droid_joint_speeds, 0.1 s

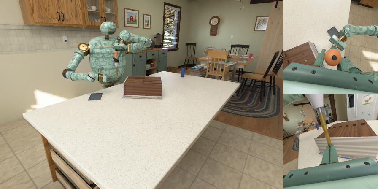R joints 54 35 -54 95 -69 54 -89, 505 -5 883, 0 99 -15, 100 0 0, 2. L joints 114 29 -77 107 120 -89 46, 506 3 1062, 25 -45 -85, -88 -48 0, 35. Torso joints 226. Base. Camera 1854 -268 1240, -88 33 -35, 35 94 0

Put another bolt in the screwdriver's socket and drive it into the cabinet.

[0.00, 0.00, 0.00, 0.00, 0.00, 0.00, 0.00, 0.97, 0.03, 0.01, 0.01, 0.01, 0.03, -0.01, 0.01, 1.00, 0.000, 0.000, 0.000, 0.00]
